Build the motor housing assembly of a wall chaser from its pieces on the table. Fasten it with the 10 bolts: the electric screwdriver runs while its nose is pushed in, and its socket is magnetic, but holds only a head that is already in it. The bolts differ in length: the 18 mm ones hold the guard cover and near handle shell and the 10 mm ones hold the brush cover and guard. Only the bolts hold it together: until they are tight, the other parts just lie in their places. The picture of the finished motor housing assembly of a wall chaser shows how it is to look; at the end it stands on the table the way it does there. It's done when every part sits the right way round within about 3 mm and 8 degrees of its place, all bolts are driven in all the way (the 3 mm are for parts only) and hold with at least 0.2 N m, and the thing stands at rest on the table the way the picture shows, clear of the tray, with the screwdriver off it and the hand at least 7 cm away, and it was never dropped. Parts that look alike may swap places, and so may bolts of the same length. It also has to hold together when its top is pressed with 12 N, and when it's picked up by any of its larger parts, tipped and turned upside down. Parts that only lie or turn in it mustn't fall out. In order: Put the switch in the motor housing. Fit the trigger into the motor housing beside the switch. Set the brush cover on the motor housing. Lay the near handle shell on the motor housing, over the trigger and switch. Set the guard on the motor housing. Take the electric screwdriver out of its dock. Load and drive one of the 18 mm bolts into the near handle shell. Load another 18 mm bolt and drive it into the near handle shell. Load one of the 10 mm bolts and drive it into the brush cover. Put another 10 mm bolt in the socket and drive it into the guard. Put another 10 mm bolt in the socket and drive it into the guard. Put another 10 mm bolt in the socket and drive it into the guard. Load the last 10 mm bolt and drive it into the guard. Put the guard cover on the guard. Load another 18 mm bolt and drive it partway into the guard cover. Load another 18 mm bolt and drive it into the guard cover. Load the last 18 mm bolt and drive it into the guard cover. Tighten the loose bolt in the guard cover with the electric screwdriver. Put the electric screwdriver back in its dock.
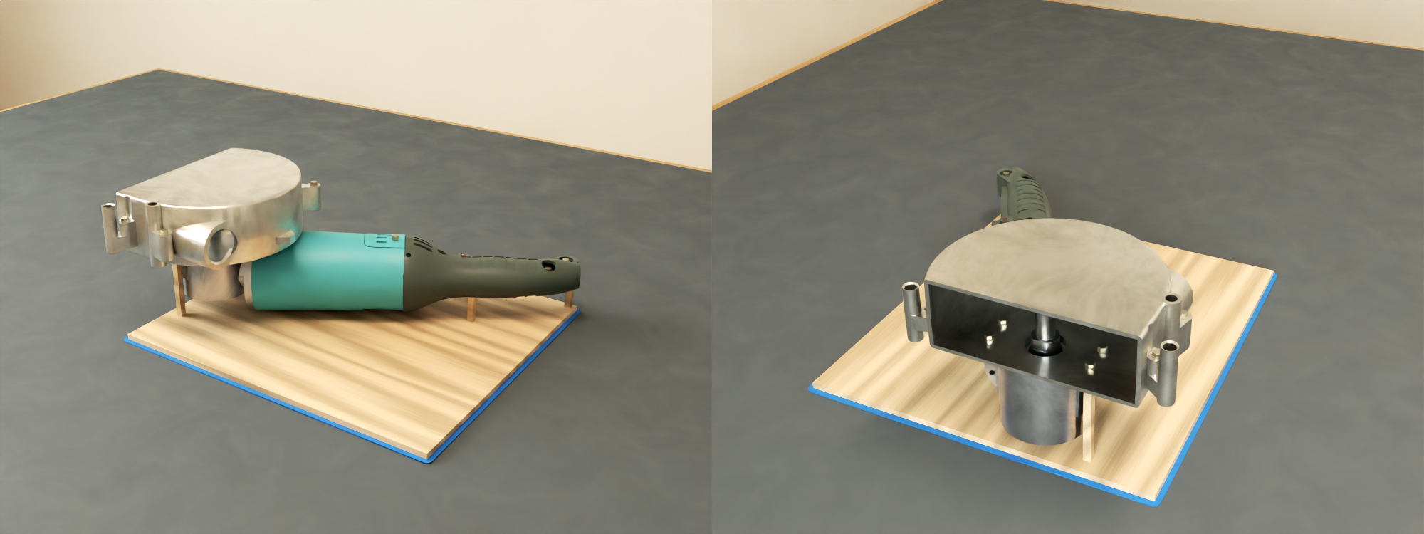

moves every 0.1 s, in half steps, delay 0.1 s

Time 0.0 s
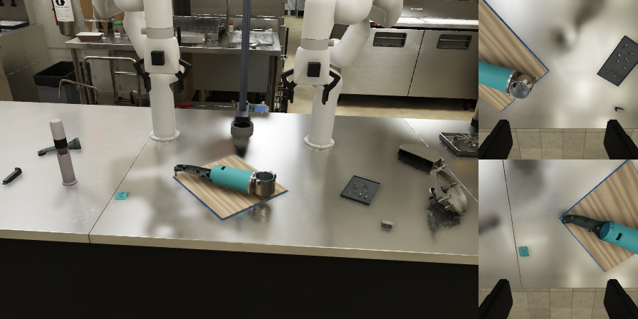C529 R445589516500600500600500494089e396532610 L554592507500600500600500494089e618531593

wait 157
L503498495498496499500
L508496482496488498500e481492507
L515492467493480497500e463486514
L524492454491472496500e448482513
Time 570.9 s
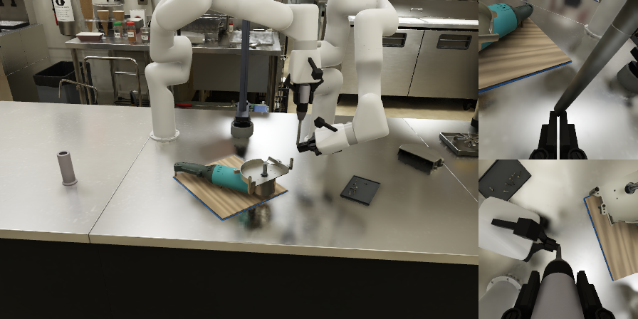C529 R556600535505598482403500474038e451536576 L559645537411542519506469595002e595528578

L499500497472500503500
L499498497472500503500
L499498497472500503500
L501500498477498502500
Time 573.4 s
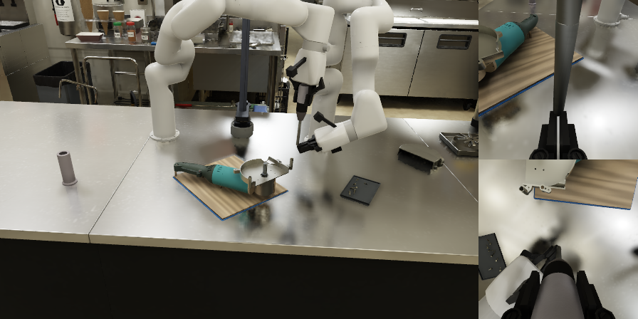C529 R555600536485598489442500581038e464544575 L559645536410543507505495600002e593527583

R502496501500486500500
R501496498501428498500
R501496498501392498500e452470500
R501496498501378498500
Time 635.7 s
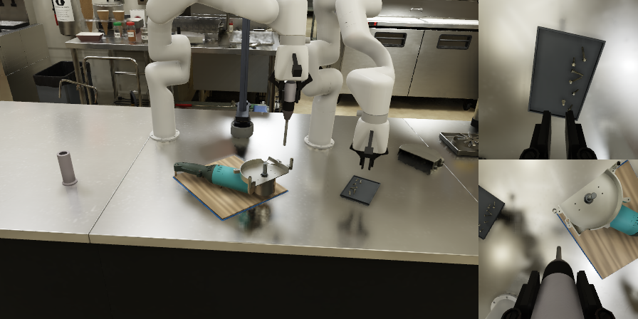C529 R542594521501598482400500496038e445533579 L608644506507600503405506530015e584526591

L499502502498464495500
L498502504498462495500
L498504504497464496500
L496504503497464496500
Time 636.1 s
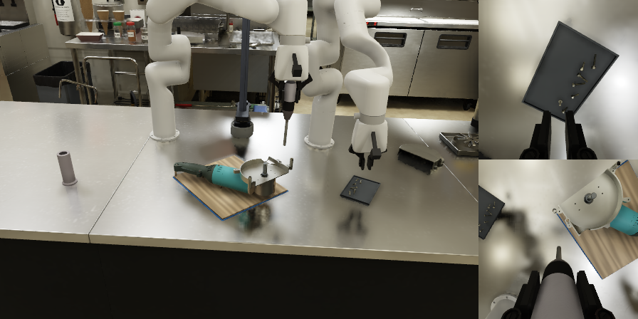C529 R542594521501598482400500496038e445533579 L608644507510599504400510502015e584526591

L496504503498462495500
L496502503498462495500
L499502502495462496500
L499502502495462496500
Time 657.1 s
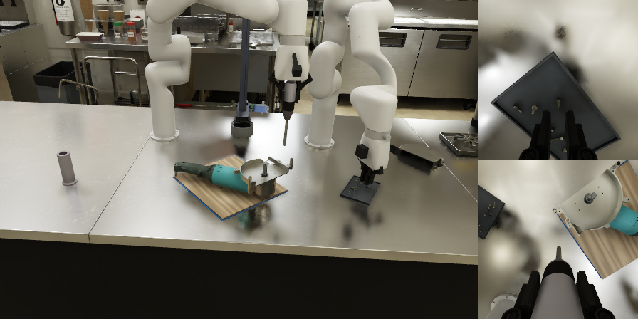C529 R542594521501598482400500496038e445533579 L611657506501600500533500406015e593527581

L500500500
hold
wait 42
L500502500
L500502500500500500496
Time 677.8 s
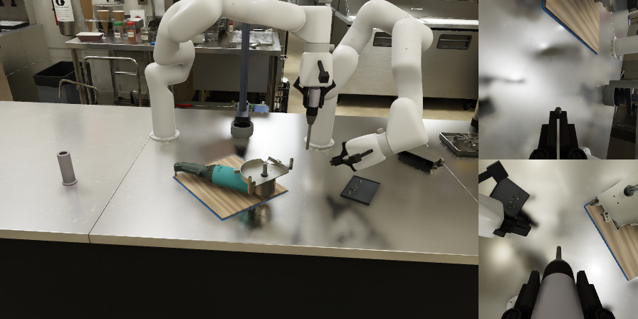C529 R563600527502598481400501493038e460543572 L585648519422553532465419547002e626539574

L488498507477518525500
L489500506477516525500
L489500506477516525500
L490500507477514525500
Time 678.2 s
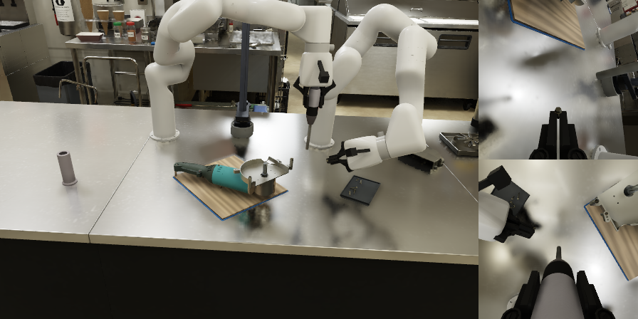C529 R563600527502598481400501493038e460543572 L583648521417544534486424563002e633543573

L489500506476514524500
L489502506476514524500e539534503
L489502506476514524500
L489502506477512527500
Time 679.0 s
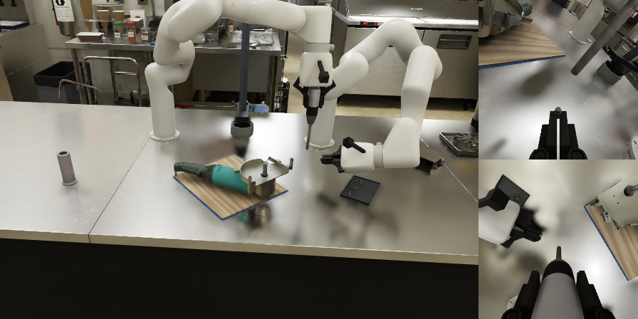C529 R563600527502598481400501493038e460543572 L578649523411525537522453586002e647557574

L474504512481506518500
L466502515485504513500
L462500515492502507500
L461500517
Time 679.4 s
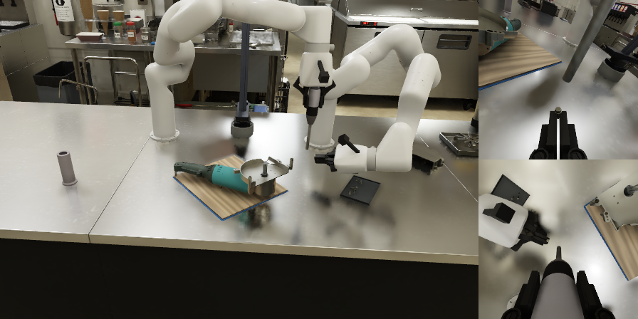C529 R563600527502598481400501493038e460543572 L571649526409520537529465589002e650561575

L469498514
L478500510
L489500504
hold
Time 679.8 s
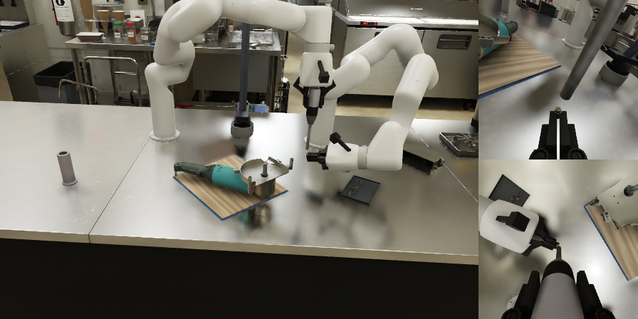C529 R563600527502598481400501493038e460543572 L566649528409520537529465589002e649560575

hold
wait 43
L500498500
L499492497
L497486496
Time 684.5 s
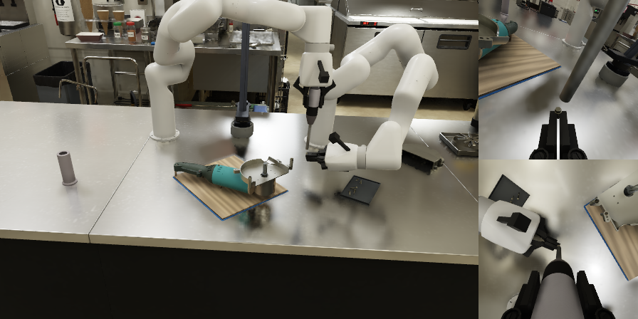C529 R563600527502598481400501493038e460543572 L566649528409520537529465589002e649560575

L498484499
L500486500499500502500
L500490500
L500494500
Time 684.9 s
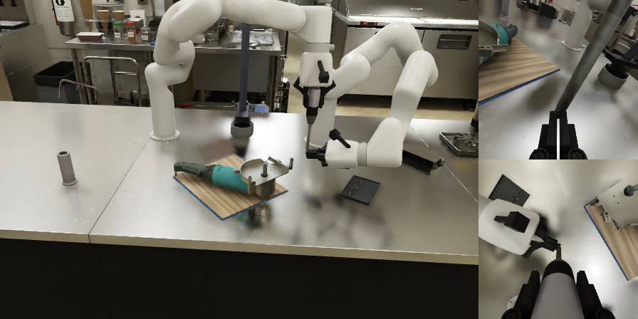C529 R563600527502598481400501493038e460543572 L566646528409520537529466589002e648558576

L500496500
hold
hold
R500500500
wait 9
L500498500
L500498500493500501500
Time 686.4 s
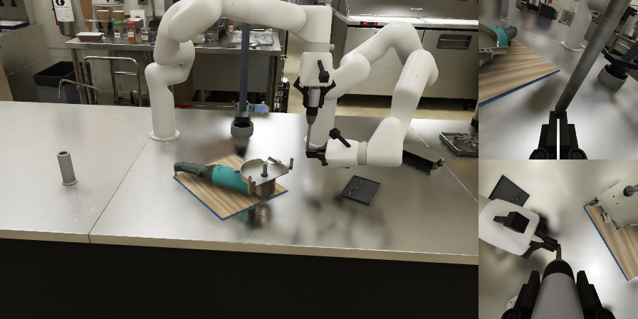C529 R563600527502598481400500493038e460543572 L566645528409520537529466589002e648558576

L500498500482500505500
L501500498476500509500
L499500497471500511500
L497500496471500511500
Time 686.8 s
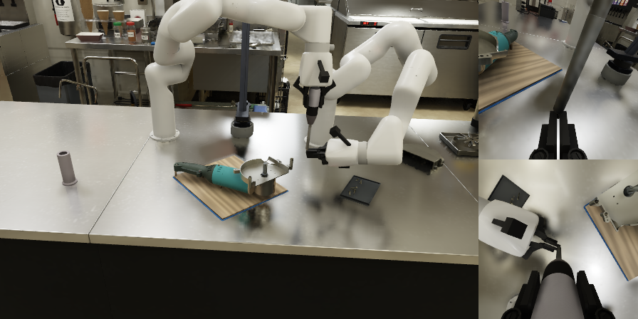C529 R563600527502598481400500493038e460543572 L566645528409521535531479593002e650559579

L499500497473500510500
L501498498481500507500
L500498500
hold
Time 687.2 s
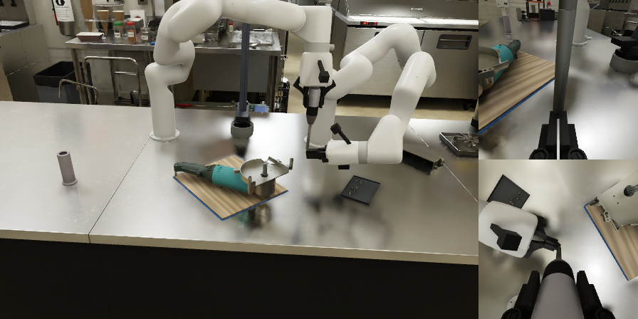C529 R563600527502598481400501493038e460543572 L566645527408521532532497595002e652561582

hold
hold
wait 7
R500500500500514500500
R498498499500558500500
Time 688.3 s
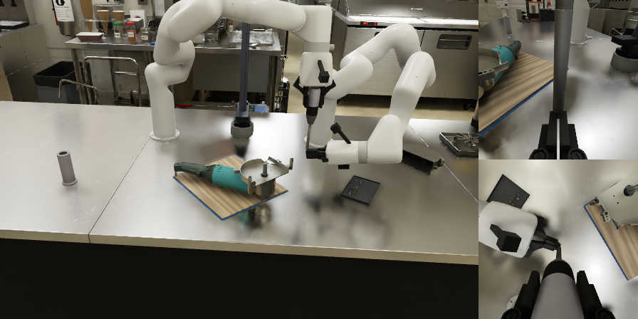C529 R563600527502598481400501494038e461543572 L566645527408521531531496595002e652561582

R497498501500598500500
R499496502500620500500
R501498503500620500500
R503498504500612500500
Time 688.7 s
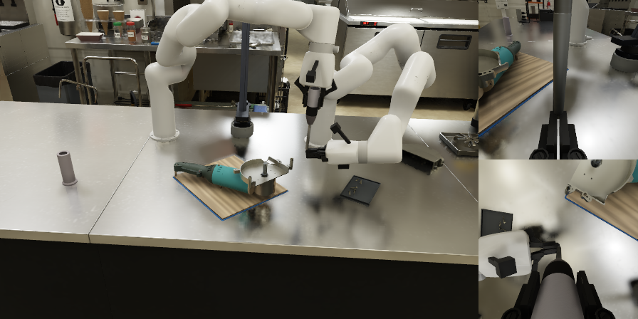C529 R562600527489598485420500560038e471551573 L566645527408521532532497595002e652561582

R502496505498594499500
R503496504498554499500
R502496501500506500500
R503498499501444498500
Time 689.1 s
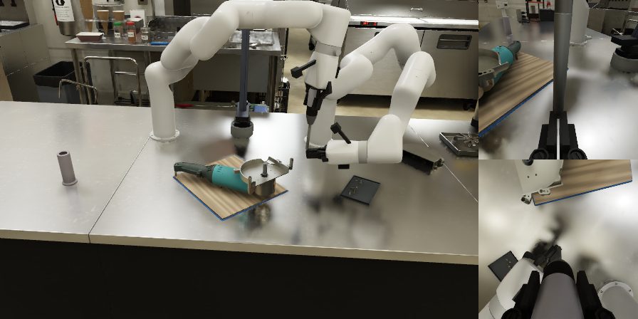C529 R562600528482598492462501592038e478559573 L566645527408521532532497595002e652561582

R501496498501400498500e439438494
R500496500501378498500
R500498500501390498500
R500496500500426500500
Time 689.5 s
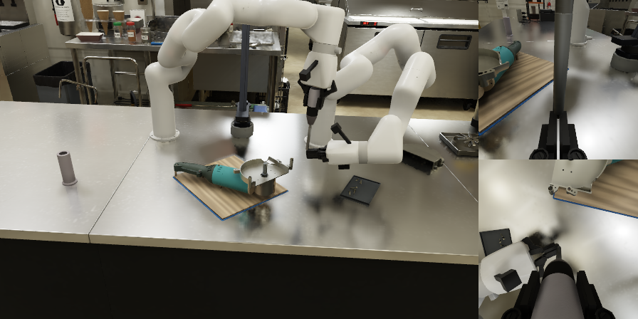C529 R562600527492598483411501546038e466546572 L566645527407521531531497595002e652561582

R502498501500468500500
R500496500500500500500
R499496497503518499500
R500498500
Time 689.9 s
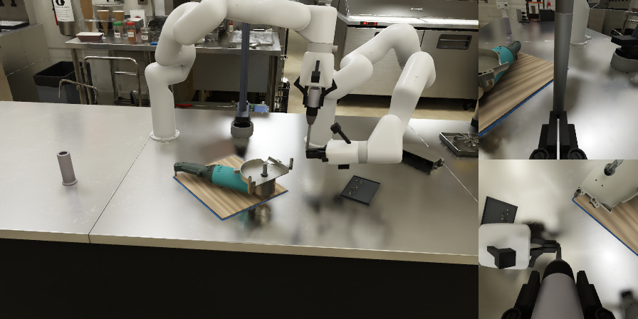C529 R562600527495598482404501528038e465546572 L566645527408521532532497595002e652561582

R502498501500506500500
hold
hold
hold
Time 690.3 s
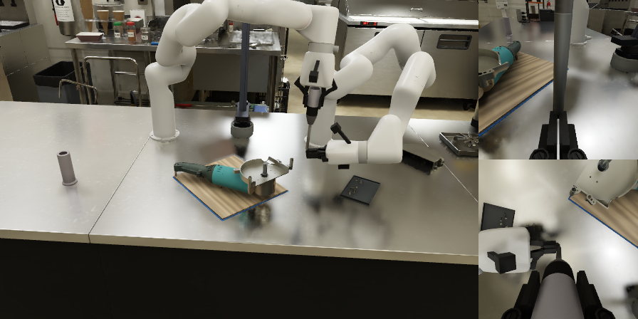C529 R563600527494598482405500533038e466546572 L566645527408521532532497595002e652561582

hold
hold
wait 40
L500500500500500500514
L500500500500500500505
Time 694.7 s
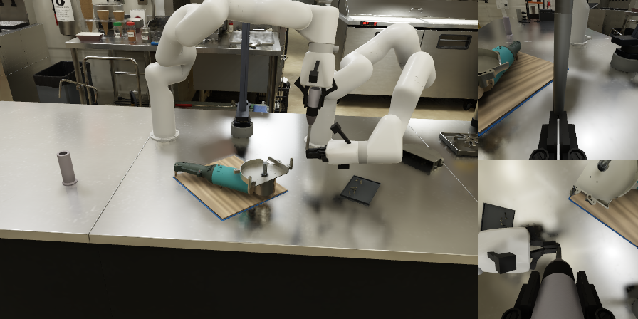C529 R563600527494598482405500533038e466546572 L566645527408521532532497595002e652561582

hold
hold
hold
hold
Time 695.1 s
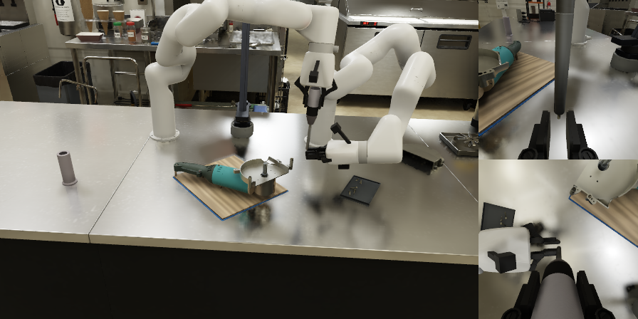C529 R563600527494598482405500533038e466546572 L566645527408521532532497595011e652561582

hold
L503500499
L508500497
L519496493
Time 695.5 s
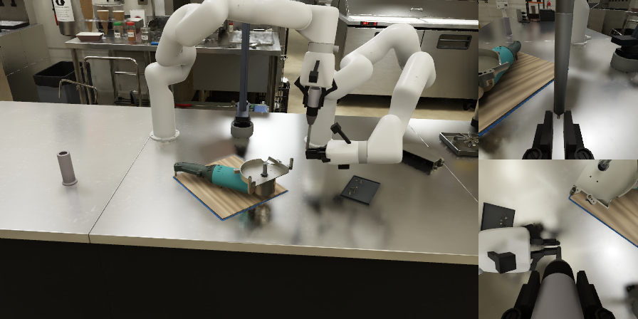C529 R563600527494598482405500533038e466546572 L566645527408521532532497595011e652561582

L529494489
R498496499 L540492485497500496500
R495494496500498500500 L543494487497502492504
R485490489 L543496487493502486500
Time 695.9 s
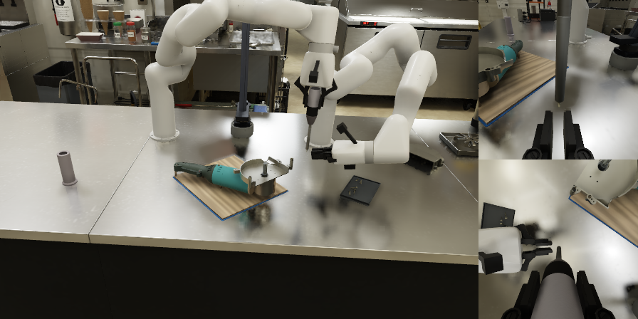C529 R562600527494598482405500532038e465546572 L573644525408523531531497595011e651559584

R474484479500496500500 L539498492489504482500
R462476469500494500500 L538504494485504475500
R452470460500492500500 L532506497483506470500
R446468455500492500500 L529508498482506467500
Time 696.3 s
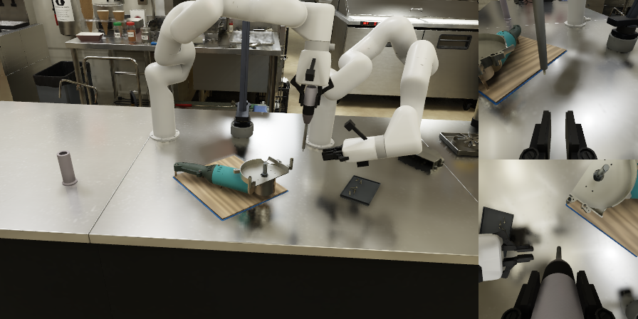C529 R556597522495598482404500529038e460542572 L581644523413539531533500594015e645551587

R443464451501490498500 L529506498482506467500
R441464451500490500500 L530508501484506468500
R440464450500490500500 L532508497483506466500
R441466452500490500500 L530508496483508466500
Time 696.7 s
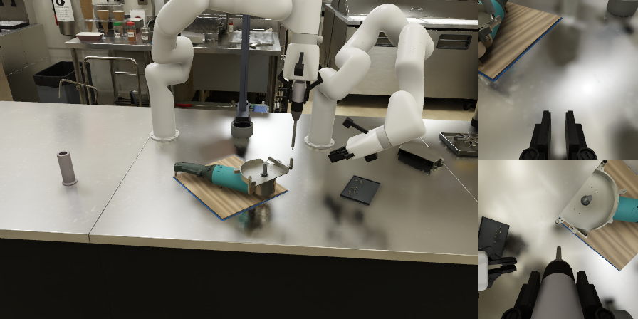C529 R545590512497598482402501522038e452538573 L587646523426562528538504592015e635541591

R440464450500492500500 L532506497483508466500
R441466451500492500500 L532506497484508468500
R440472450500490500500 L534506498485510466500
R440484450500490500500 L532508497485508466500
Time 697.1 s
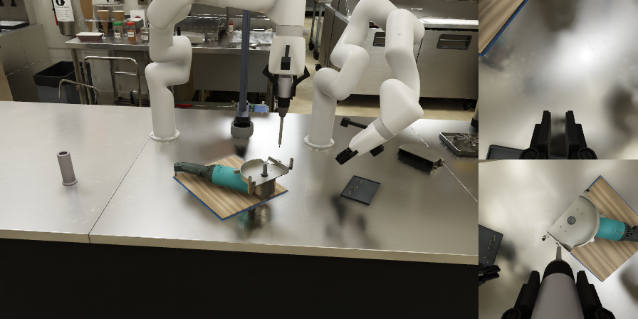C529 R532583502498598482401501515038e446535574 L594647522445581523545505589015e623534595

R444500454500490500500 L530508496485508466500
R450516457500492500500 L530506496487510467500
R452530460500494500500 L530506496487510467500
R463546470500494500500 L528512497489508473500e476492513
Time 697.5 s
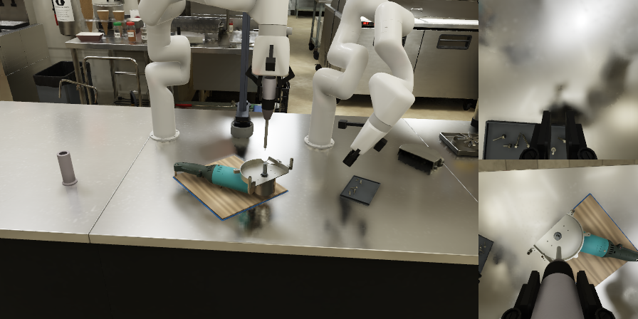C529 R520585492499598482400501509038e441534574 L601649521468593517552502586015e617531600

R477550478500496500500 L521520499490506478500
R486546487 L514524498493504486500
R492540494 L509524500497502492500
R496526498 L503520499
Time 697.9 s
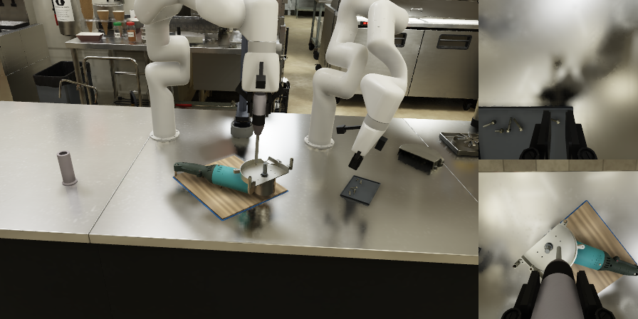C529 R516595488499598482400501506038e439533574 L605653521481598512555500584015e613530598

R500514500500498500500 L502516501
R500504500 L500508500498500499500
hold
hold
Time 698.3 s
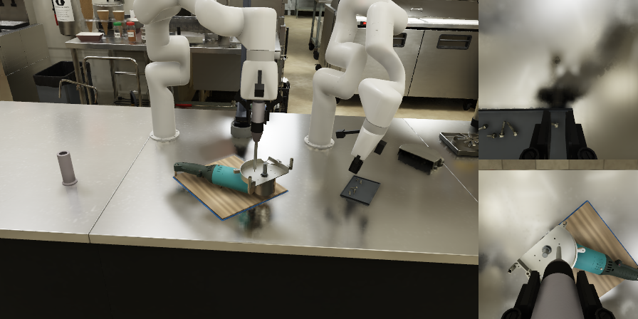C529 R515598488500598482400501506038e439533574 L605655521483598511555500583015e612529596

hold
hold
hold
R500498500
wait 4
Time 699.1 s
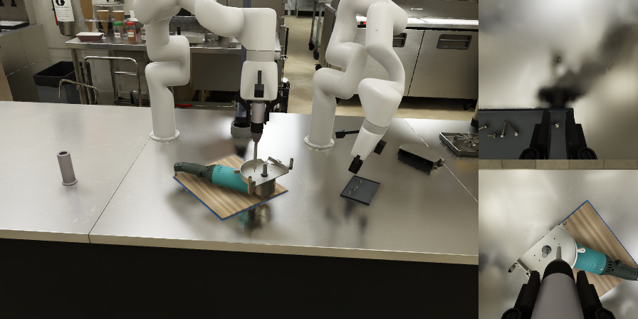C529 R515598488500598482400501506038e439533574 L605655521483598511555500583015e612529596

hold
hold
hold
hold
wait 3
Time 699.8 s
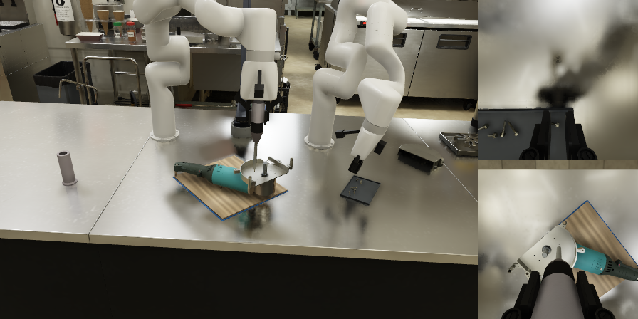C529 R515598488500598482400501506038e439533574 L605655521483598511555500583015e612529596

hold
hold
hold
hold
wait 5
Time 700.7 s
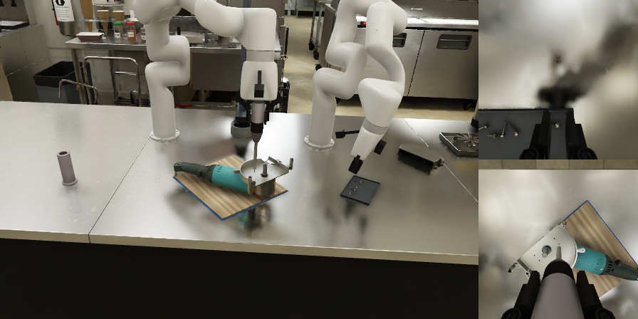C529 R515598488500598482400501506038e439533574 L605655521483598511555500583015e612529596

hold
hold
hold
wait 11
R500498500
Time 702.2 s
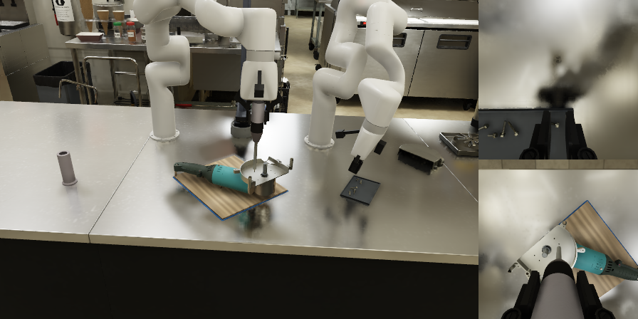C529 R515598488500598482400501506038e439533574 L605655521483598511555500583015e612529596

R501500498
R499502497
R499504497
R500506496
R500508496
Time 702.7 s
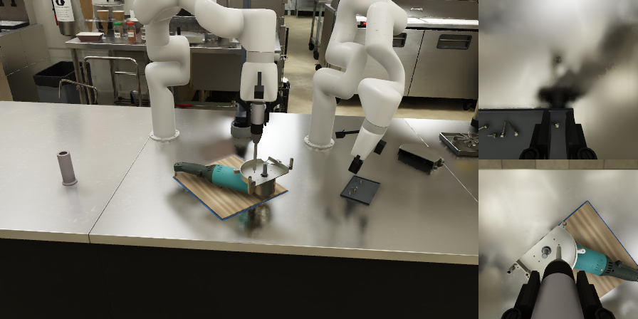C529 R515599487500598482400501506038e439534573 L605655521483598511555500583015e612529596

R499508497
R500504500
R500506500
R500506500
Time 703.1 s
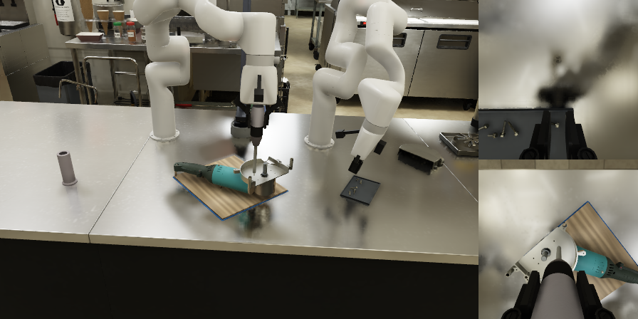C529 R515601487499598482400500506038e439534573 L605655521483598511555500583015e612529596

R500506500
R500504500
R500504500
R500498500
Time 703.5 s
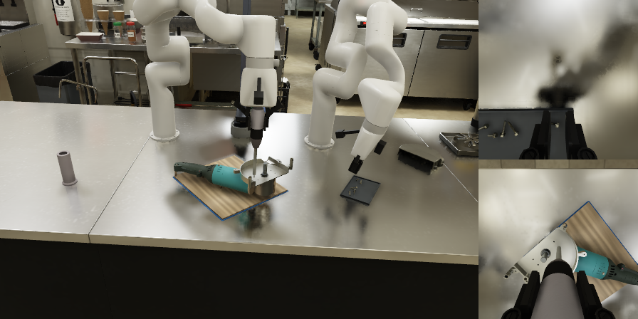C529 R515603487500598482400501506038e439534572 L605655521483598511555500583015e612529596

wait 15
R500500500
R500502500
R500506500
R500510500
R500498500
hold
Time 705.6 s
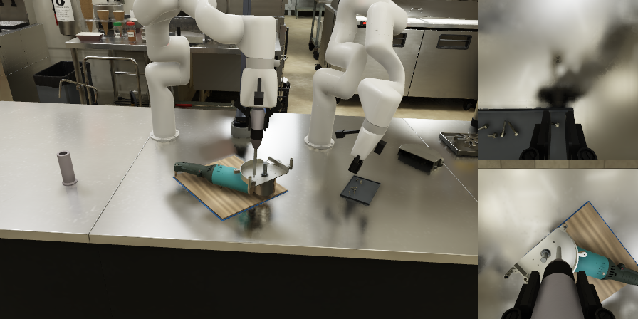C529 R515603487499598482400500506038e440534572 L605655521483598511555500583015e612529596

hold
hold
hold
hold
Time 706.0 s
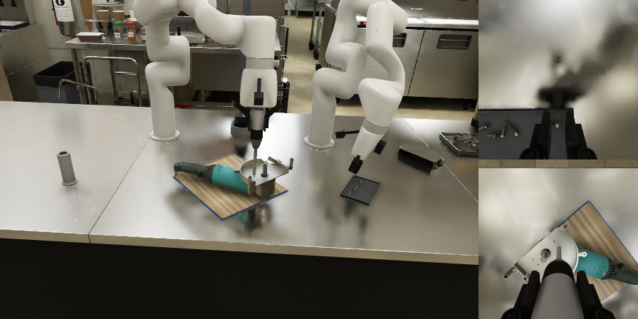C529 R515603487500598483400501506038e440534572 L605655521483598511555500583015e612529596

hold
hold
hold
hold
